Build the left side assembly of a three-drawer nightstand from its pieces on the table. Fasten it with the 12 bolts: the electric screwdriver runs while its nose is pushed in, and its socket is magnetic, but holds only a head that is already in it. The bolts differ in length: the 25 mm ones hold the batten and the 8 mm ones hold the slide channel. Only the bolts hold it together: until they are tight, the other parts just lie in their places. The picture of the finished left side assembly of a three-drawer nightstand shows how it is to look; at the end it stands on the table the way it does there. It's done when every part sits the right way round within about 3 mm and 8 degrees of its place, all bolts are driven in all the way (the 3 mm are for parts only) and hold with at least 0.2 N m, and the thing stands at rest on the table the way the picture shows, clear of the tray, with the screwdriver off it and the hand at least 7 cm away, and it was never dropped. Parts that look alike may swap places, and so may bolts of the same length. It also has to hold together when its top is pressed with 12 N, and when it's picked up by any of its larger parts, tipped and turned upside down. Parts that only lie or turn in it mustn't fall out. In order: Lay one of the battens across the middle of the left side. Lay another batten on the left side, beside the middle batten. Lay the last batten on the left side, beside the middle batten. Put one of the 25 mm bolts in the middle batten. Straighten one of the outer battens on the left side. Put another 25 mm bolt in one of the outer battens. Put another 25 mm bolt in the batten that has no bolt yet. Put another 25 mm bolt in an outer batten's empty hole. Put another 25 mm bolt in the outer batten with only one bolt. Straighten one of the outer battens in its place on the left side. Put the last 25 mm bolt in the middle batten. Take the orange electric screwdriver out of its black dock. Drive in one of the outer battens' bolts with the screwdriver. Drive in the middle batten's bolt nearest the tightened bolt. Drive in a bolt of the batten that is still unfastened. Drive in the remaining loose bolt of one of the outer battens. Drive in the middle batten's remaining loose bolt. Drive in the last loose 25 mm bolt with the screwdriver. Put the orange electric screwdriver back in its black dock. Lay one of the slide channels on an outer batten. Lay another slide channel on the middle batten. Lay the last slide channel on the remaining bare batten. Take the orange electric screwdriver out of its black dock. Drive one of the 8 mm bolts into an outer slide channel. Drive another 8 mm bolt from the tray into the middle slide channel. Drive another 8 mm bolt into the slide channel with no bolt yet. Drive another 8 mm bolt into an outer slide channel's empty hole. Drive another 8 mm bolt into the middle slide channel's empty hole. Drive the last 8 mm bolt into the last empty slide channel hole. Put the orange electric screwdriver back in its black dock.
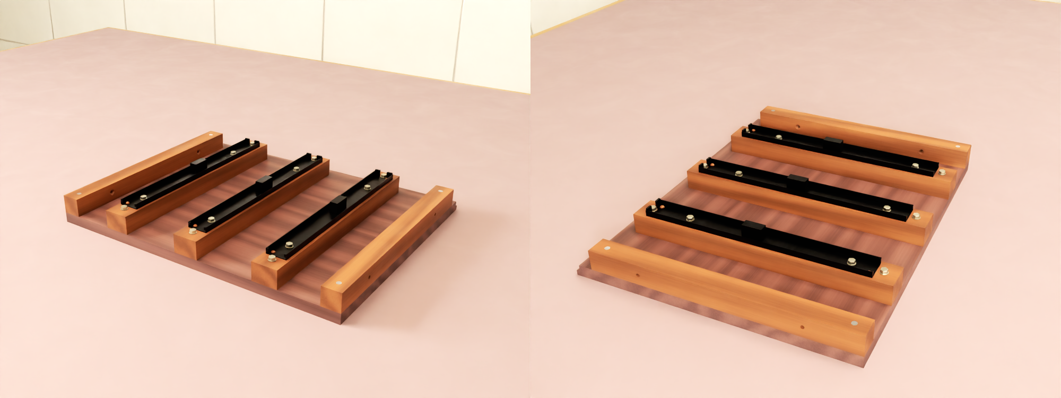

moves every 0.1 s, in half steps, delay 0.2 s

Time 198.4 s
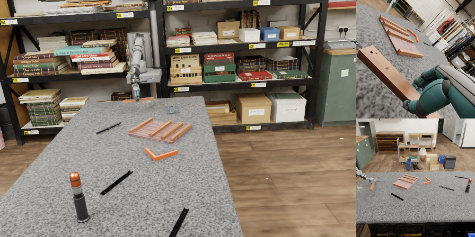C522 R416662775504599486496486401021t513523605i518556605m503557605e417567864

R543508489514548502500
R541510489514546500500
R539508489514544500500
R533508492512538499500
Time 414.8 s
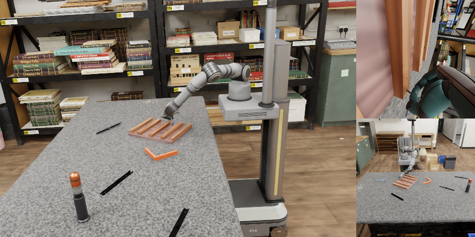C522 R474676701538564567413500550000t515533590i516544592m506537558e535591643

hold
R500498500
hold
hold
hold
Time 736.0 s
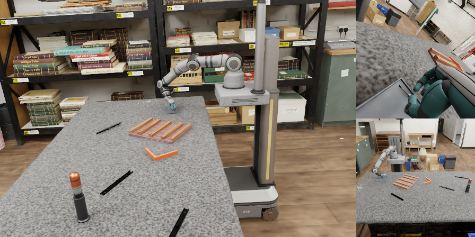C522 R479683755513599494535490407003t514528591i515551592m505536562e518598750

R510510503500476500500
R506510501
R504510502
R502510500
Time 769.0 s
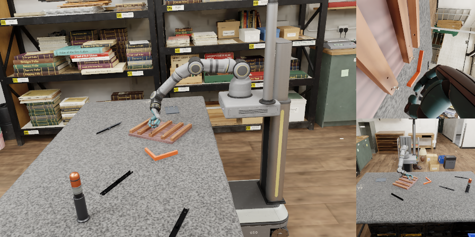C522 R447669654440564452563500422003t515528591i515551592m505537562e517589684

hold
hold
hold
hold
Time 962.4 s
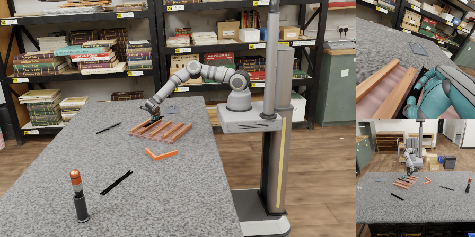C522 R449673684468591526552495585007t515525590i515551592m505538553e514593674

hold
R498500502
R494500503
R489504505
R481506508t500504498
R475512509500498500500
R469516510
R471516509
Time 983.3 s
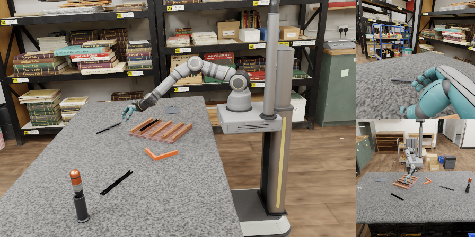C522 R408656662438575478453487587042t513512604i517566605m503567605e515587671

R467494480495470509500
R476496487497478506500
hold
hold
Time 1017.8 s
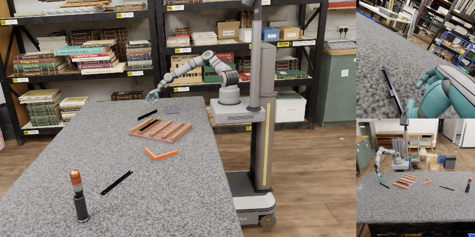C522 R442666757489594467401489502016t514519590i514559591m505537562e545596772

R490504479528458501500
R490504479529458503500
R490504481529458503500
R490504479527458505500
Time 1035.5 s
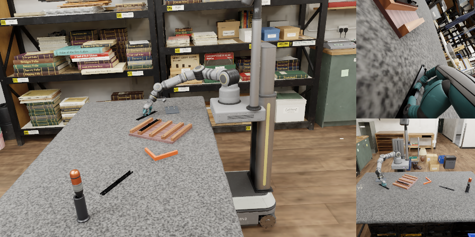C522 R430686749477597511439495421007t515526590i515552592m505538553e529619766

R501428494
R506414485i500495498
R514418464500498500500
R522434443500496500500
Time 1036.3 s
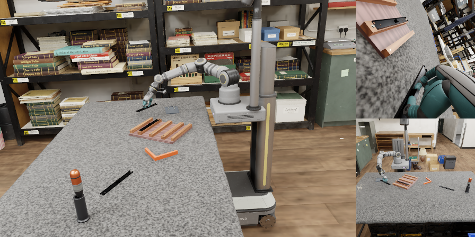C522 R433669742477597511440495420007t515525590i515552592m505538553e532606767

R548502376498492498500
R548500374498492498500
R548502374498492498500
R550502373498492498500
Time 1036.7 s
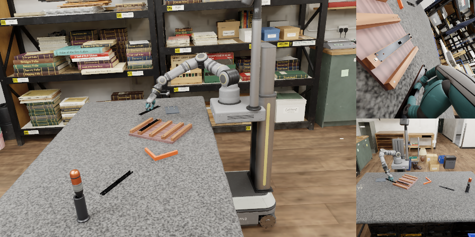C522 R440668723477597510443495418007t515525590i515552592m505538553e533597765

R550502373500492498500
R550502375
R550504375500494498500
R548506380498494498500
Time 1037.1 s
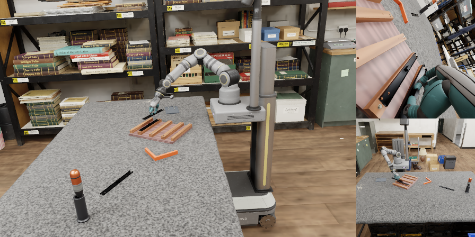C522 R447669703478597508446495416007t515526590i515552592m505538553e530588757

R544510394498494500500
R536512413498494500500
R525514441
R514514464
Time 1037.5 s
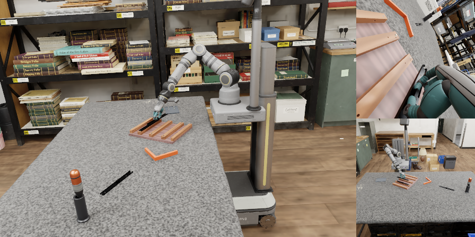C522 R455670684478597507449495414007t515526590i515552591m505538553e526579743

R506510481
hold
hold
hold
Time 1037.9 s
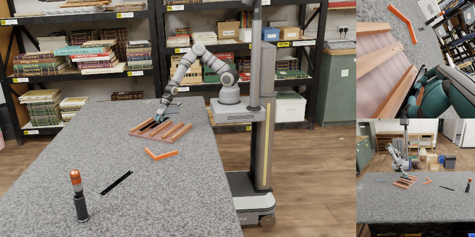C522 R458672676478597506451494413007t515526590i515552591m505538553e524576735

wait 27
Rt500505498
hold
hold
hold
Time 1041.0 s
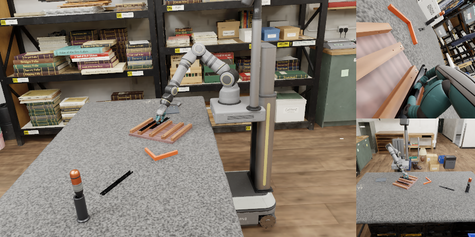C522 R458672676478597506451494413007t515526590i515552591m505538553e524576734

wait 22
R500500502
R502504502
R502510504
R504518504502498498500
R504522504
R504524504
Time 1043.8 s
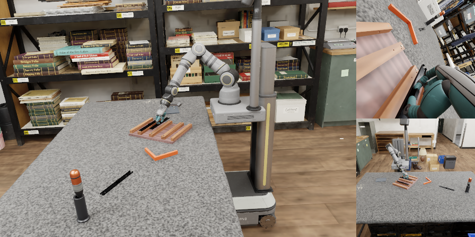C522 R458673676478597506451494413007t515526590i515552592m505538553e524576734

R504520502
R502514502
hold
R500504502
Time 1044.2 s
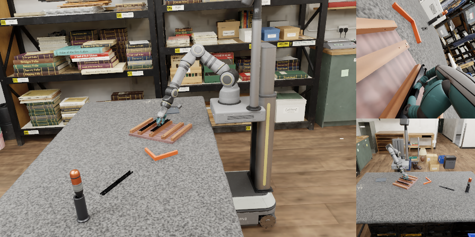C522 R459677676479597507451495413007t515526590i515552592m505538553e523578733

hold
hold
hold
hold
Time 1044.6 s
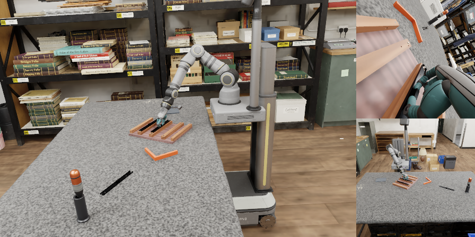C522 R459678676479597507451495413007t515526590i515552592m505538553e522578733

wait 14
R500500500
R500502500
hold
R500504502
R500504502
R500504502
R500504500
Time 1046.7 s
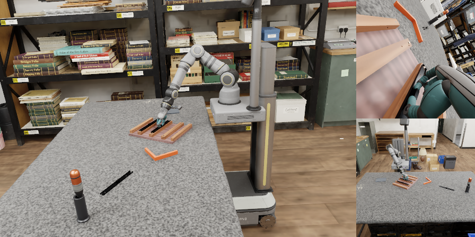C522 R459678676479597507451495413007t515526590i515552592m505538553e522578733

R500500500t501505498i501495497
hold
hold
hold
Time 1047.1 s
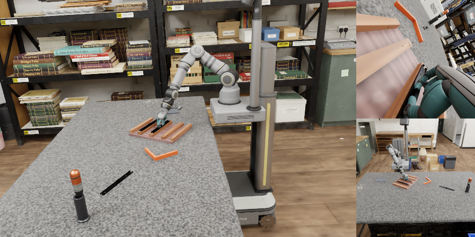C522 R459679676479597507451495413007t515526590i515552591m505538553e522578732

hold
hold
hold
Ri501494498
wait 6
Ri500495498
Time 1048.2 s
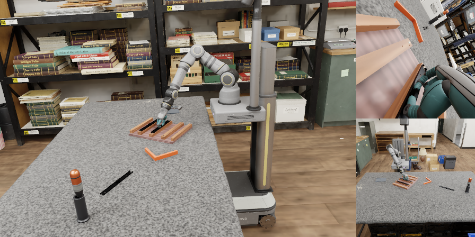C522 R459679676479597507451495413007t515526590i516552591m505538553e522578732

hold
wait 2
R498498502
R498500502
R496500502
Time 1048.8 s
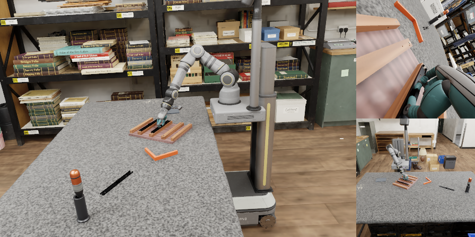C522 R459679676479597507451495413007t515526590i515552592m505538553e522578732

hold
R496502498
hold
R498502496
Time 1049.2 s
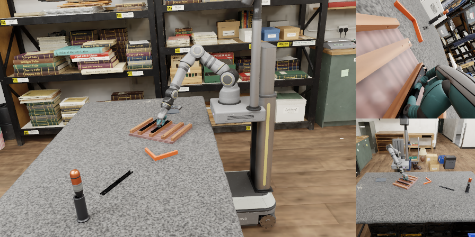C522 R459679676479597507451495413007t515526590i515552592m505538553e522579733

R499500494
hold
hold
R502500498
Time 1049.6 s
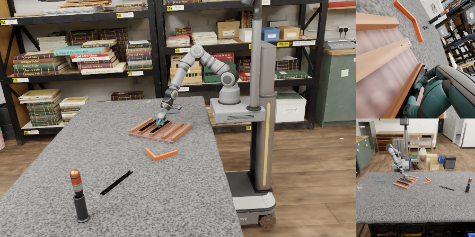C522 R459679676479597507451495413007t515525590i515552591m505538553e521579732

R500500500
R500500502
R498502502
R500502502
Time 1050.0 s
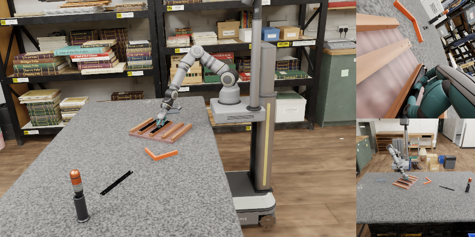C522 R459679675479597507451495413007t515525590i515552592m505538553e521579732

Rt500505499
hold
Rt500505498
hold
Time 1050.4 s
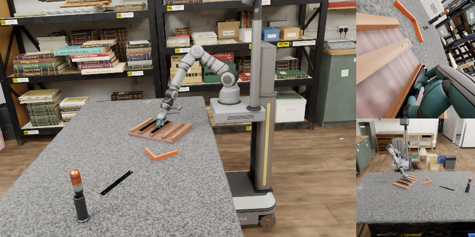C522 R459679675479597507451495413007t515525590i515552592m505538553e521579732

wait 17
Rt500503499i501497498
Rt500501500i500499500
Rt500499500i500501500
Rt500498500i500501500
Rt500497501i500502500
Rt500497501i500503500
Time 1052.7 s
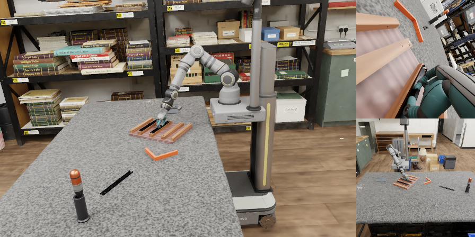C522 R459679676479597507451495413008t515524590i515553592m505538553e521579732

Rt499495501i499506500m500500502
Rt499494500m500500505
Ri499503500m500498506
Rt500496500m500499506
Rm500500505
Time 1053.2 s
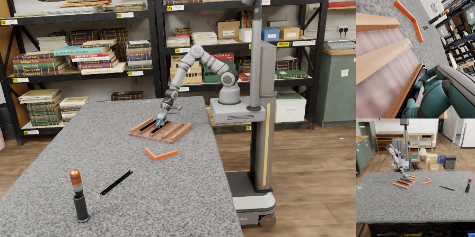C522 R459679675479597507451495413015t514520590i514558592m505537555e521579732

hold
hold
Rt500500501
hold
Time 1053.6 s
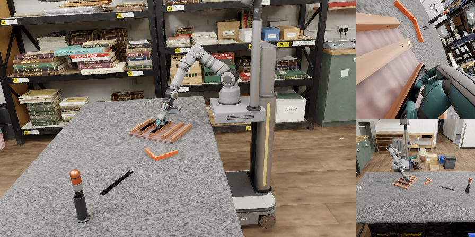C522 R459679675479597507451495413018t514517590i514559592m505537562e521579732

Rt500501501
Rt500501500
Rt500501500
Rt500501500
hold
hold
hold
hold
hold
hold
hold
hold
hold
Rt500501501
hold
hold
Rt501500500
Rt501500500
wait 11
Rt500499500
hold
hold
Rt501499500
hold
hold
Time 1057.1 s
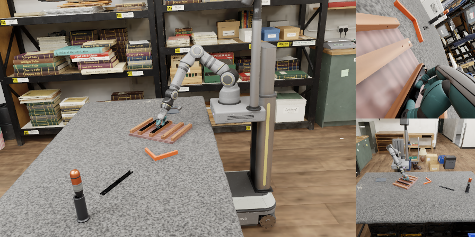C522 R459679675479597507451495413017t514519590i514559592m505537562e521579732

hold
Rt500501501
Rt500502500i501497499
Rt500504499i501495498m500500497
Rt500501500i500501500m500500501
Ri499502501m500500501
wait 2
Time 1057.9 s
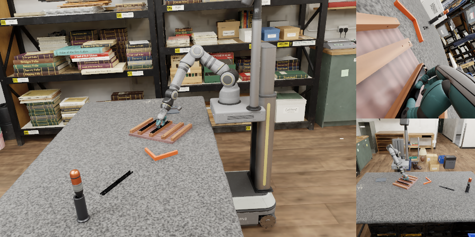C522 R459679675479597507451495413013t514521590i514557591m505537562e521579732

hold
Rt499499501
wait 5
Rt500498500
hold
hold
hold
hold
R500498500
R500492500t500500501
R500478500
R498462500t500501500
R496440498
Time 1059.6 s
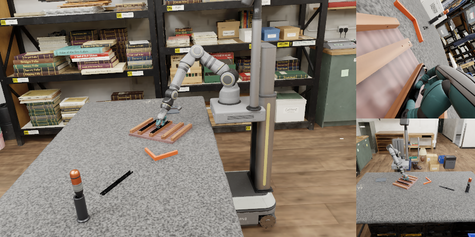C522 R459679675479597507451495413016t514519591i514558592m505537562e521579732

R492426501t500499500i500502500
R478424501t500499500
R460434503
R434456502
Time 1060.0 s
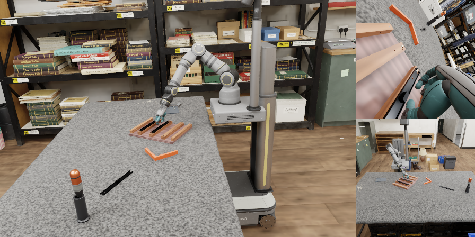C522 R458671675479597507451495413016t514520591i514559592m505537562e524576735

R410482504500500500500
R394502506500500502500
R384516505
R382522506500502504500
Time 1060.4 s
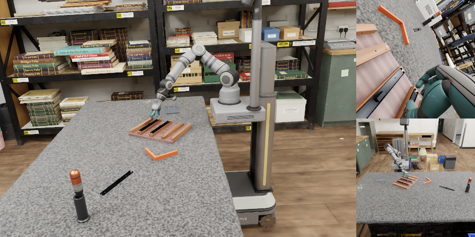C522 R450663675479597507451496413017t514519591i514560592m505537562e523580739

R380524506
R388524505
R400520504
R424516505
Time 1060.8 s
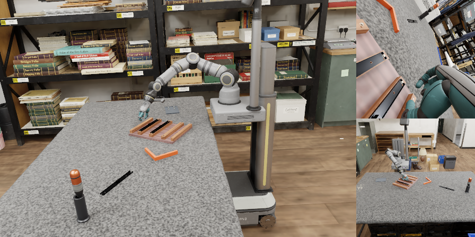C522 R431666676478597507451495413017t514519591i514560592m505537562e514594737

R448510504500500504500
R470506503
hold
hold
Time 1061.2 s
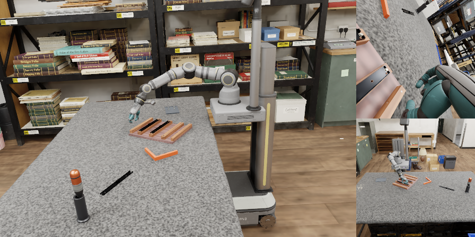C522 R418669677478597507451495413017t514519591i514560592m505537562e508607729

hold
hold
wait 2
B500501500
B500506500
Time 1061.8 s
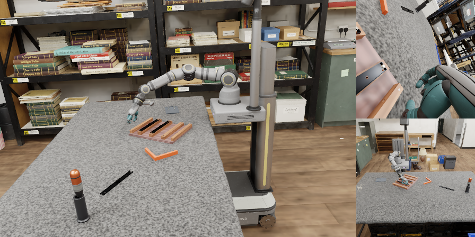C522 R416669677476597507451495413017t514519591i514560592m505537562e508608728

B500514500
B500523500
B500531500
B500539499
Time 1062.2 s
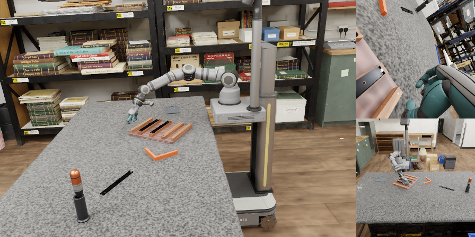C522 R416669673476597507451494413017t514519591i514560592m505537562e508608725

B500546499
B500552499
B500557500
B500562499
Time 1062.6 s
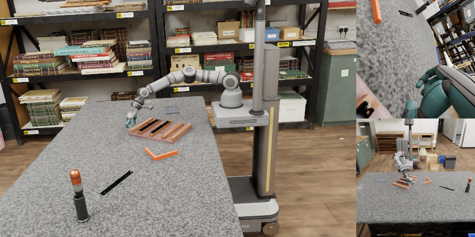C522 R416669657476597507451495413017t514519591i514560592m505537562e508608710

B500567499
B499571499
B499573499
B500574499
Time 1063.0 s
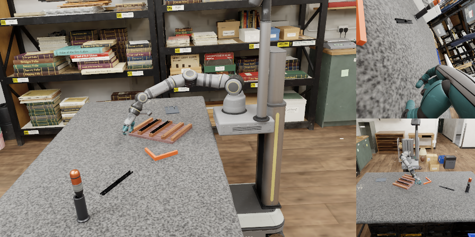C522 R416669630476597507451495413017t514519591i514560592m505537562e508608685

B500574499
B500574499
B500573499
B500571500
